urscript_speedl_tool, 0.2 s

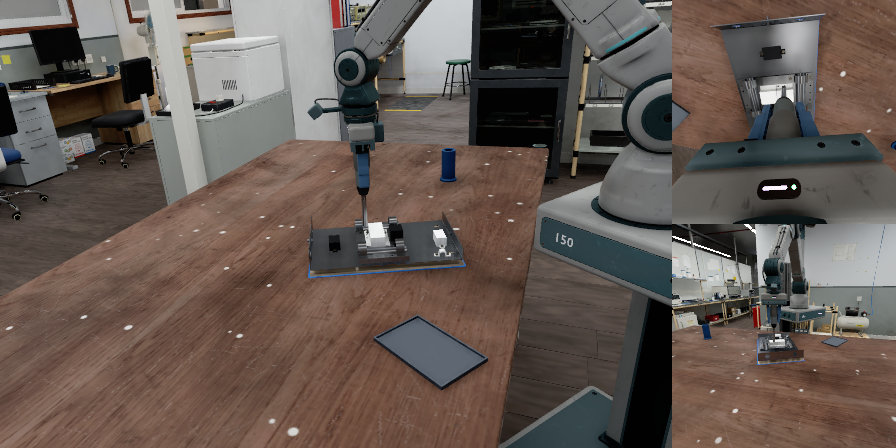R 31 337 999, 0 100 2, -2 -2 100, 34. Base. Camera 497, -3 40 92, 100 7 0

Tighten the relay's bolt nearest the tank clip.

speedl(in_tool([-0.003, 0.003, 0.023, 0.00, 0.00, 0.00]), a=5)
rq_move(255)
set_base([0.000, 0.000, 0.00])
